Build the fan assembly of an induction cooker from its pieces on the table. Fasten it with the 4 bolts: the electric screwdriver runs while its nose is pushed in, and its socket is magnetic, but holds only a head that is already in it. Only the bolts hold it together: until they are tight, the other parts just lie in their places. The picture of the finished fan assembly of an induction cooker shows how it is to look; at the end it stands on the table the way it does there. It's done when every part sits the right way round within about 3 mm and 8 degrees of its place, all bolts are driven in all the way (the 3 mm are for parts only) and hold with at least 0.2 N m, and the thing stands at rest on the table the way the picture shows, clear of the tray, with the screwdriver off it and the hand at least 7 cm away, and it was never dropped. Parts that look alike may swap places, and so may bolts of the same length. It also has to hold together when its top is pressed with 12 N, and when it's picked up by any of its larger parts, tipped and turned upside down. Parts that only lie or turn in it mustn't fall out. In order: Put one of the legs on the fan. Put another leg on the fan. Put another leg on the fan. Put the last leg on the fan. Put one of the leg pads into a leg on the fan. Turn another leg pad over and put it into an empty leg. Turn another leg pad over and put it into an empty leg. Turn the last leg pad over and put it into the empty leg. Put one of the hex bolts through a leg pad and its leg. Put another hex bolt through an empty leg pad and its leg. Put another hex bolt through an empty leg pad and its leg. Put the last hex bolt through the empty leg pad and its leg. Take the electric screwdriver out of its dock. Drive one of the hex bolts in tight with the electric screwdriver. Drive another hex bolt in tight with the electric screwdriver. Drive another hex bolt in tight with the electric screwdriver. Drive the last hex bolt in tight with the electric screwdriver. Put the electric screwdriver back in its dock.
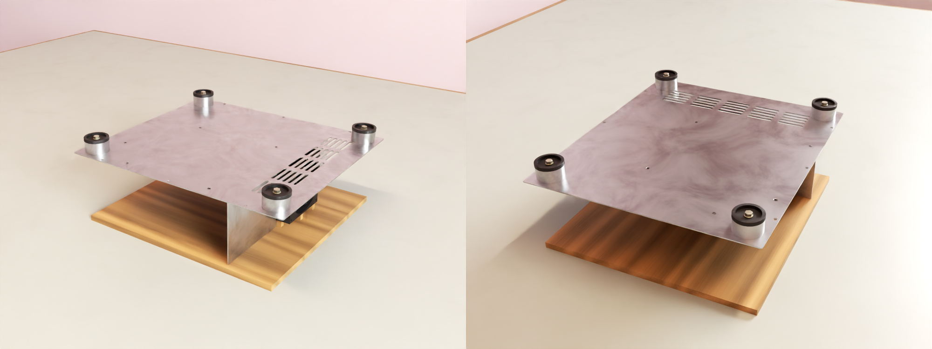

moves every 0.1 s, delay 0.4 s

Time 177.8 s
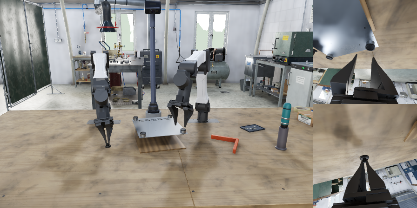C516 R450615493521582447598481510008 L525596502475588459592508460042

R522478505499505480500 L474484497489499518500
R522476506499504480500 L476482500490500518500
R523475507500503480500 L476480502490501518500
R521474508501503480500 L478478504490501518504
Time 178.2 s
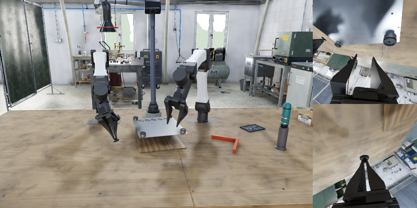C516 R459608494536574443591458503008 L515592498459573446590522462042

R521473509502502480500 L479477507490502518500
R521472511502501480500 L480476510491503519500
R520471513503500480500 L482476514491504519500
R519471515504500480500 L484475517491505518500
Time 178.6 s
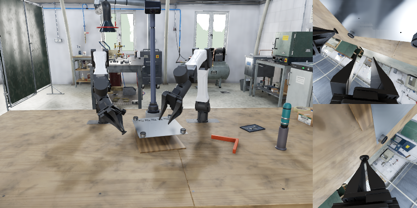C516 R467600496551563441577436498008 L506586498444554437583537458046

R517470516504499480500 L485474520491506517500
R516469518505498480500 L486473522491507518500
R515469520506497481500 L489473526491507518500
R513470522506496482500 L491474529491508517500
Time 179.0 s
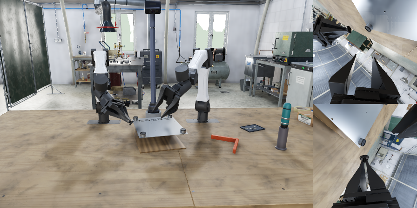C516 R474590500565551443558418493008 L500578501431532435571550450046

R512471524507495482500 L493474533491509516500
R510471526507494482500 L496475535491510516500
R508472526508493483500 L499477538491510515500
R507472527508492485500 L500479539492510514500
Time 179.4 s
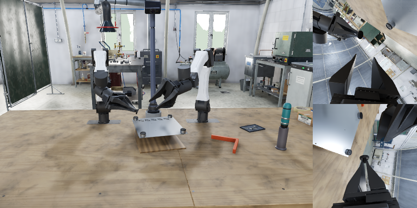C516 R480579507577537449536407487008 L496569510422508438554558439046

R506475526508492487500 L501482538493509512500
R504478525507493488500 L500485533494508510500
R503483522506494491500 L495488523495506508500
R502487518505494493500 L490491512496504505500
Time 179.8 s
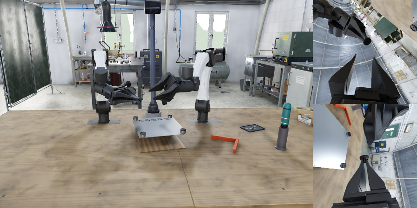C516 R483569516588523459516404479008 L495560523415485449534559427046

R501489515504495494500 L486495504
R501492513504496495500 L485499499499501501500
R500495509 L489499497
R500497505
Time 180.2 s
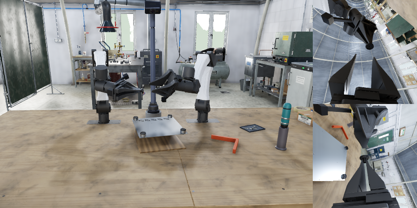C516 R484562523593515467505404471008 L494555531414472457522557421046

hold
hold
hold
hold
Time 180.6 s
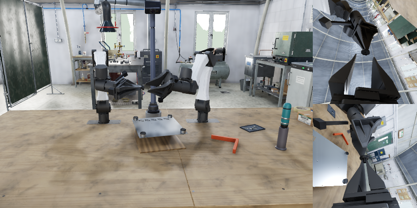C516 R484560526595512471503405468008 L490556531414473457521557421046

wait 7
L498495498498499501497
L496496498499500500500
L493497497500501500497
L491497496500502500500
L491497496499502501497
L491497498
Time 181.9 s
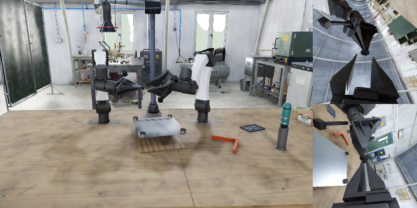C516 R484560526595512471503405468008 L490556531414473457521557421043

L492497499500502501497
L493497500
L495497499
hold
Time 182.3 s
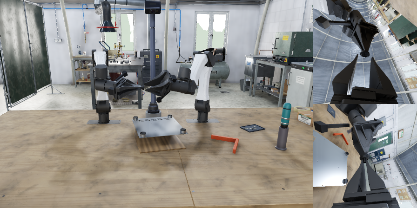C516 R484560526595512471503405468008 L487556530413472459520557420037

hold
hold
hold
hold
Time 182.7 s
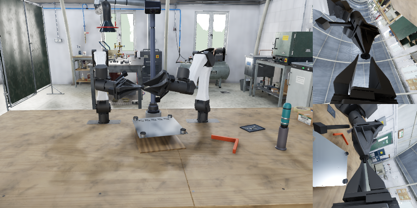C516 R484560526595512471503405468008 L486555530413472460518557420034

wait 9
L497499499500500501497
L497499499500500501497
L498498500500500501497
hold
L499497500499501501497
hold
L498497500500501501497
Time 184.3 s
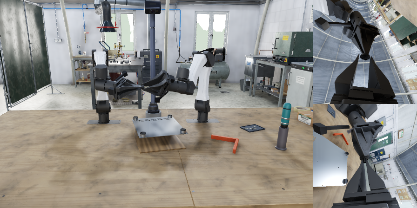C516 R484560526595512471503405468008 L485555530413472460518557420028

hold
L499497500500500500497
L499497500500500500497
L499497500500500501497
L499497500500500501497
L499497500500500501497
L499497500500500500497
L499497500500500500497
L499497500500500501497
hold
L499497500500500501497
L499497500499500501497
L499497500499500501497
L499497500500500501497
L499497500500500501497
L499497500500500501497
L499497500500500501497
L499497500500500501497
L499497500499500501497
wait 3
R500499503500499500518
hold
hold
R501498503
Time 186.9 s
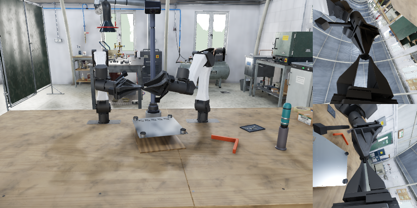C516 R484560526595512471503405468008 L485555530413472460518557420026

R497498501 L502499501500500500500
R489499496499500500500 L509501502501500499500
R484501490498502502500 L510504502503499497500
R481505484496506505500 L506506498505497495500
R483510481494508508500 L499511495508496492500
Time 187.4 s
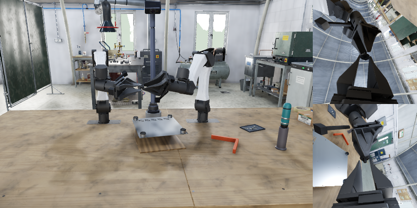C516 R483560526595513471503405468026 L486555529413472460519557420026

R485514480494510511500 L495517492511495489500
R486516480494511514500 L492519494511495487500
R485518481494510516500 L492518498510495486500
R483517484493509517500 L494518501509496485500
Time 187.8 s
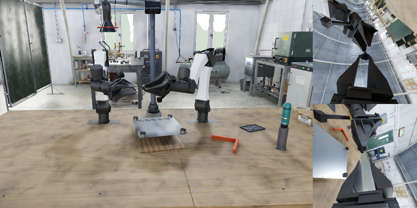C516 R478562522593516466505404471026 L488558529412479457523560423026

R481515487493508518500 L498518503508496485500
R479515489494508518500 L500519506508497484500
R479515491495506518500 L503519508508497483500
R478515494495505519500 L506518511507498483500
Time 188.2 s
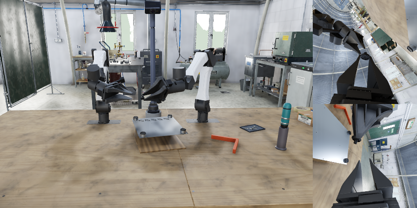C516 R472570515582531451522405477026 L485570527414507449542566438026

R477515496496504520500 L509516513507499483500
R475515498498503520500 L511515515506499483500
R474514500499502520500 L513513516505500483500
R473513503499501520500 L515512519505500482500
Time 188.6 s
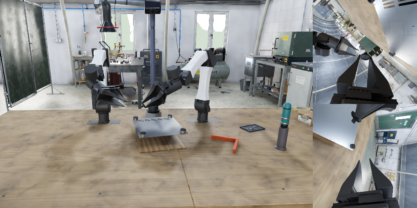C516 R464578511568547443543412480026 L486580530421533449559561448026

R472514505500500520500 L517510520505501482500
R471513508501499520500 L519507521505502482500
R471510510502498520500 L522505521504502482500
R471508512503497520500 L524503521504503481500
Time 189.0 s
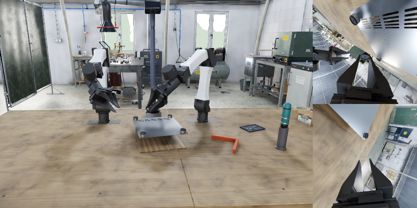C516 R456584512553560441562425479026 L491588536430554453572551453026

R471506513503496519500 L525502522504504482500
R471505514504495519500 L527500521504504482500
R471504515504494518500 L528499522503504482500
R472502516505494518500 L527496520503504483500
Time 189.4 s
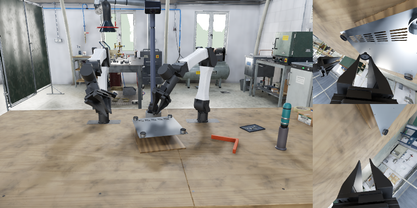C516 R444591516534576445582447479026 L500594546449576460583532455026

R472502517506494517500 L526494518503505485500
R474500517506494516500 L522497515502504488500
R476499516506494514500 L517505512502503491500
R480497514505494512500 L511510508501502494500
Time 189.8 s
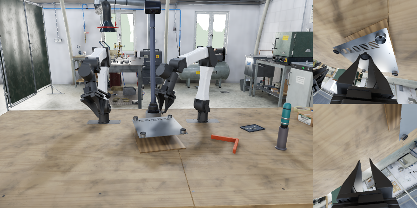C516 R433594522518586453594471483026 L511595554468589468587514452026

R484496511504495509500 L506513504
R487496508503496507500 L503512502499501499500
R489496507503497506500
R492496505502498505500
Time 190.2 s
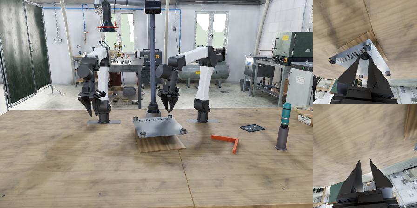C516 R424595529505592462599490489026 L518597559479594472586505449026

R495497503 L500500500
hold
R498497500500499501500
hold
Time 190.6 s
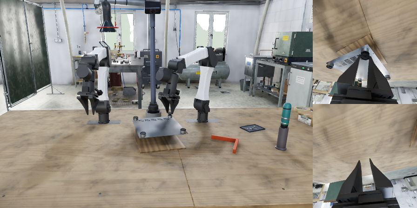C516 R421594532500594466600498493026 L519600559479594472586504449026

hold
hold
hold
hold
hold
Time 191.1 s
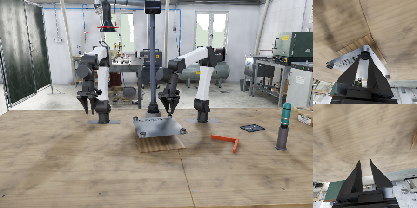C516 R420594532499594467600499494026 L518600559479594472586504449026

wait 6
L500501500
L500503500500500500500
L500504500
L500504500
L500504500
L500504500
L501504500
L500504500
L501505500
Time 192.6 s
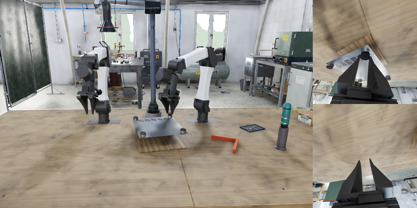C516 R420594532499594467600499494026 L518600559479594472586504449026

L501505500
L501506501
L500505500
L501504499500503499500
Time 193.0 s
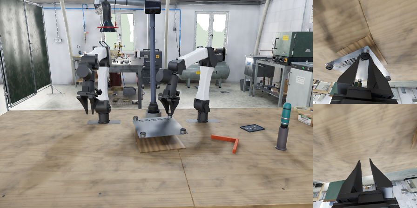C516 R420594532499594467600499494026 L518601559479594472586504449026

L503502498499506498500
L503502500500503498500
L502502503502497499500
L501503504503492500500
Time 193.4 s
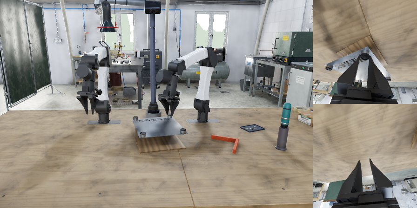C516 R420594532499594467600499494026 L518602559479594472586504449026

L500505503503490501500
L500505502502496500500
L501505500500503499500
L501502498499505499500
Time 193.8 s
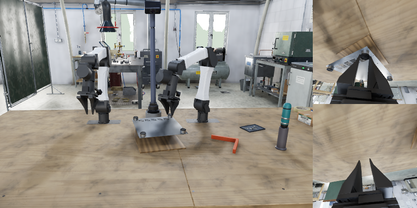C516 R420594532499594467600499494026 L519602559479594473585504448026

L500499499499503499500
L500499500
hold
hold
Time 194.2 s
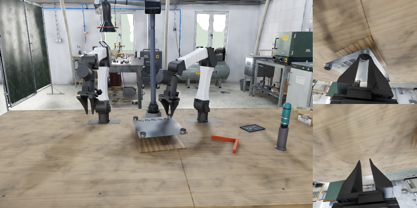C516 R420594532499594467600499494026 L518602559479594472587505451026

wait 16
L499499499500500500515
L499499499500500500511
hold
hold
L500497499
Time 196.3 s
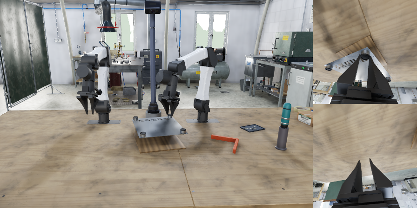C516 R420594532499594467600499494026 L518602559479594473586504449026

L501490498
L503482497499499501500
L513479491499495500500
L527481485500491499497
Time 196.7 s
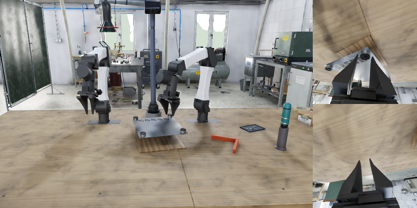C516 R420594532499594467600499494026 L519602559479594473586504450037

L542488483502487497500
L552493483503484496500
L557494487503483497500
L559495492504482497497
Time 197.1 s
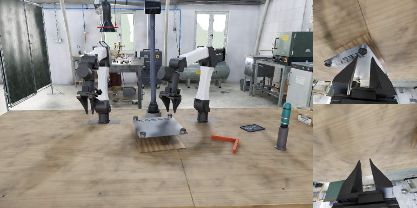C516 R420594532499594467600499494026 L522597557482594472588503453035

L558497497505482497500
L556501499506481497497
L554504495505481498500
L552506491504481499497
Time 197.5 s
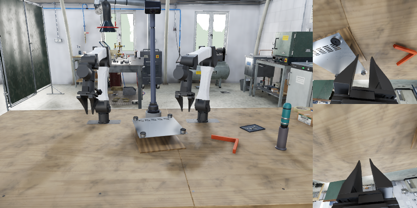C516 R420594532499594467600499494026 L545594550494596472597500477031

L552508493505481500500
L552510497506481500496
L553510502505481501500
L553509506504481501497
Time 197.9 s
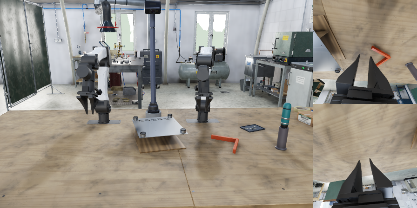C516 R420594532499594466600499494026 L566595546504597477600497503025

L554510510504481502500
L553511512504481503500
L553512511504482503500
L554512508503483502497
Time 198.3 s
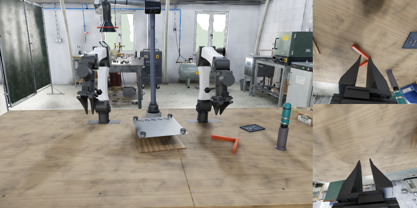C516 R420594532499594466600499494026 L584598547509598485596495526018

L555515509502484503497
L555517512502484503497
L553519517502485503500
L549519521502486503500
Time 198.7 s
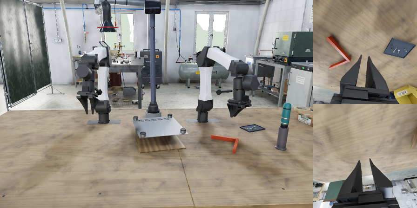C516 R420594532499594466600499494026 L608604552509599495585495552015

L544518523501487503500
L539518523501488503500
L528520519501491503500
L517521515501494503503
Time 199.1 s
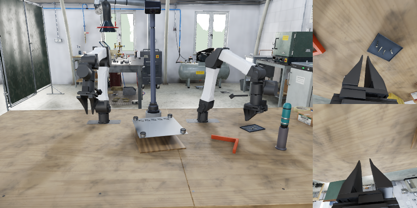C516 R420594532499594466600499494026 L628611558507600500573496568012

L509520509
L504517504499499501497
L500513502
L498508502500500502497
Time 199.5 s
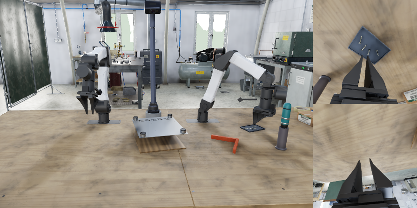C516 R420594532499594466600499494026 L639618566503600502563496577014

hold
L498505501
hold
hold
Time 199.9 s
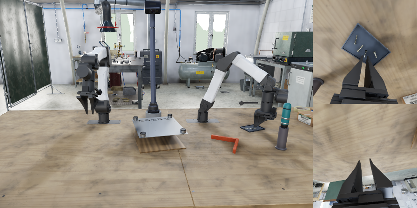C516 R420594532499594466600499494026 L641621567503600502562497578010

hold
hold
hold
hold
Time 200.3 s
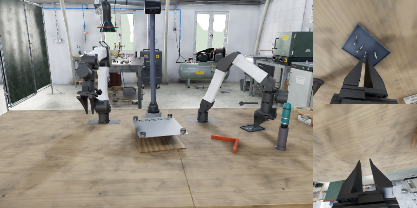C516 R420594532499594466600499494026 L641621567503600502562497578010

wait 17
L499505501500501501500
L499507501500502500500
L499509501500502499500
L499509502
L500507502
hold
L499504500500501500500
L499503501500501500497
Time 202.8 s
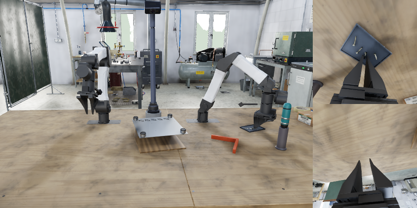C516 R420594532499594466600499494026 L641624567504600501563496577010

L499503502
L499503501501501500497
hold
hold
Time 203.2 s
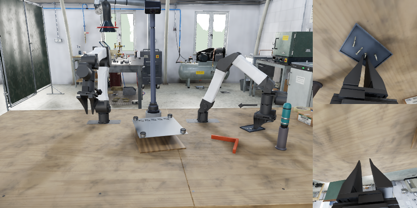C516 R420594532499594466600499494026 L641624567505600501563497577004

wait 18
R500498499499500501503 L499501501500500500500
R509497499497498501500 L499492499
R520494498494497500497 L496482494498500500500
R534489500491494500500 L486478488497497502500
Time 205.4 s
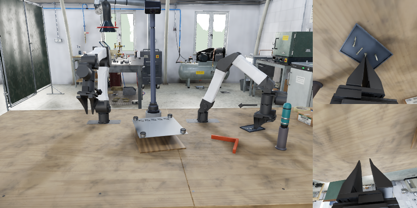C516 R420594532499594466600499494026 L641624567505600501564496577001

R542487502489492499500 L474481480495496504500
R549486503487491498500 L462487474493494507500
R552487502487491496500 L453492471492492510500
R556491498488491495500 L445494472493491513500
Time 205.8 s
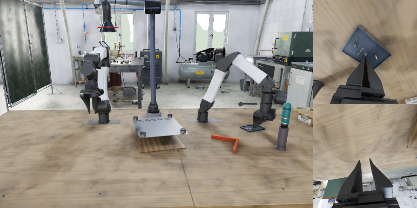C516 R427591532500592460600499498026 L638621566501600500562499578001

R558495494489491494503 L441493475495491514500
R559498495490492493500 L440491479496491515500
R560499499491492492497 L439490482497491516500
R559499504493492491500 L439489487499491517500
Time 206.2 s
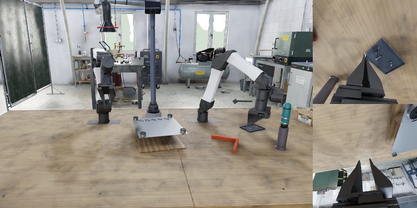C516 R448586532511583446599495513026 L621617555489599491554514583001

R560498507493492490500 L439487490501491518500
R561496509494492490500 L440485493502491518500
R562495510494493489500 L442485495503491518500
R561496509496493490500 L444485499505491518500
